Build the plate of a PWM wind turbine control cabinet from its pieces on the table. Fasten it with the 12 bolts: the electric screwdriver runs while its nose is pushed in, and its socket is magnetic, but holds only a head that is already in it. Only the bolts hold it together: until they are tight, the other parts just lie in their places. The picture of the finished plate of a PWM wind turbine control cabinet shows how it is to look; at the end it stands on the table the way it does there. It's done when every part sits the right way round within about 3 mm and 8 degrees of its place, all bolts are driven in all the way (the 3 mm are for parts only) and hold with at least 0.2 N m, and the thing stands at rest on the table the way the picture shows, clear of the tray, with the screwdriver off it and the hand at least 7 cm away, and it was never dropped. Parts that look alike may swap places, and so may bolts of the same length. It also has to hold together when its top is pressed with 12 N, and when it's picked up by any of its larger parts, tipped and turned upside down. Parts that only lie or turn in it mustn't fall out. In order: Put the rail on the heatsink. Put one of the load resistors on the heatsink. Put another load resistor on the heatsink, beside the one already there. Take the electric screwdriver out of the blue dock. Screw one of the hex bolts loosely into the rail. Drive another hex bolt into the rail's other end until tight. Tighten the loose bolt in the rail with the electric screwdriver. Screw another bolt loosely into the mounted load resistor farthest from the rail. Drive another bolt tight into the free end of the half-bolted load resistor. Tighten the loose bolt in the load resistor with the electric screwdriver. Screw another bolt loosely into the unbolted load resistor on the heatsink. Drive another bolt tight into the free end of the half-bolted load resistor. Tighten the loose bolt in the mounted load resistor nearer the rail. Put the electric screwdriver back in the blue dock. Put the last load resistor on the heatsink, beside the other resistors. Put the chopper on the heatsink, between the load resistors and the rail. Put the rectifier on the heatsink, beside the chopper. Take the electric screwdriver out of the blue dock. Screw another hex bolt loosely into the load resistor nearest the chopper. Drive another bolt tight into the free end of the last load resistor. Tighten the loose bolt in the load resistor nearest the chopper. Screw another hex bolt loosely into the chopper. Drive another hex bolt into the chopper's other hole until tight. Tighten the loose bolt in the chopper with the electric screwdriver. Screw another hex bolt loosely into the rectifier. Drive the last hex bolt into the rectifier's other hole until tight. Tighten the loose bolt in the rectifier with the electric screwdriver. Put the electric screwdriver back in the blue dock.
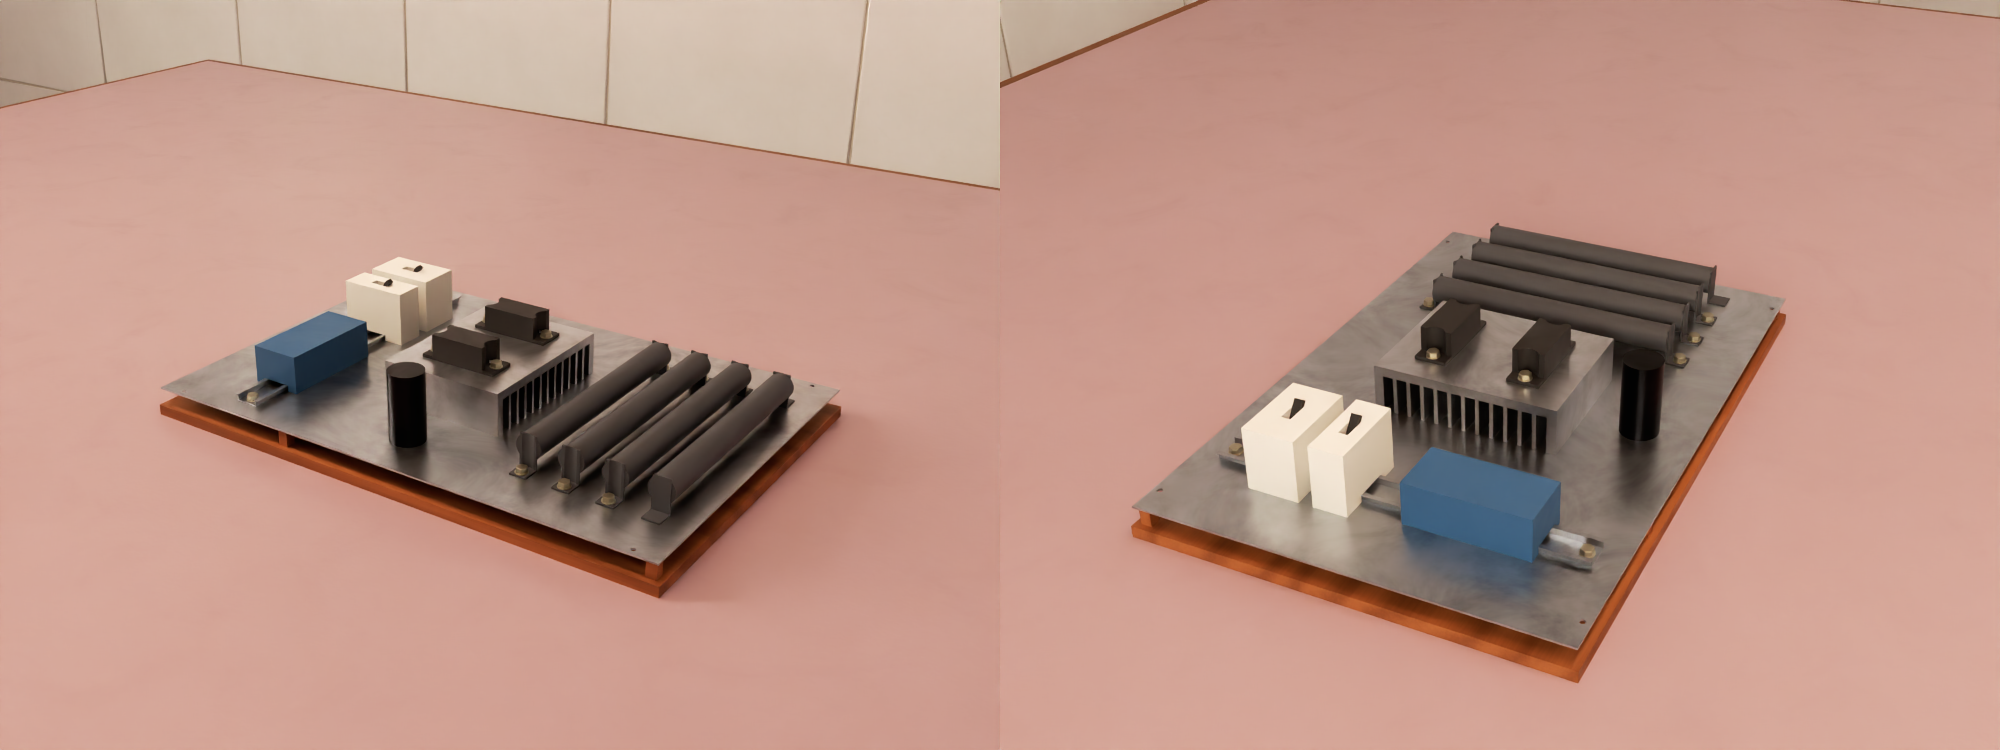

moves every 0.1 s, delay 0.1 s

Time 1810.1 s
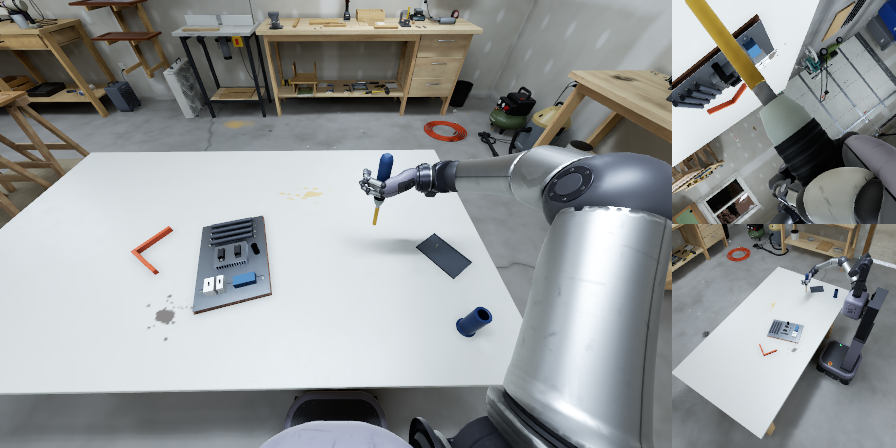C550 R522595366430508571431519430000t514555598i518560605m504532601r490544600e566543291 E500550

hold
hold
hold
hold
hold
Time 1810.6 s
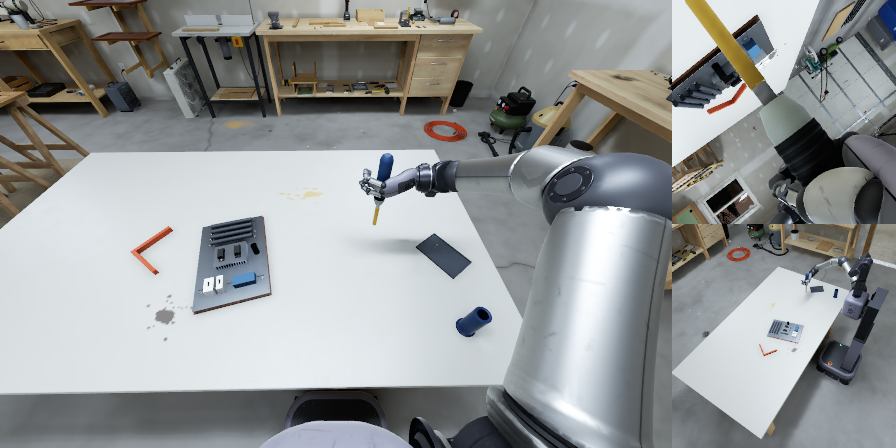C550 R522595366430508571431519430000t514555598i518560605m504532601r490544600e566543291 E500550

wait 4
R500499498
R506502497499501498500
R514507496498503497500
R526513494497505494500
R537519492496508492500
R546523491495509490500
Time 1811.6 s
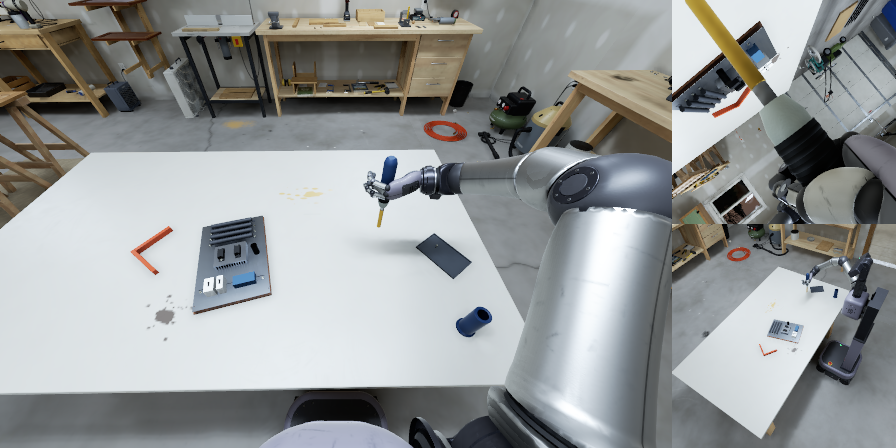C550 R526597365432510572430520431000t514555598i518560605m504532601r490544600e568543290 E500550

R552526489494510489500
R554526488494511489500
R554526487493511489500
R554527488493511489500
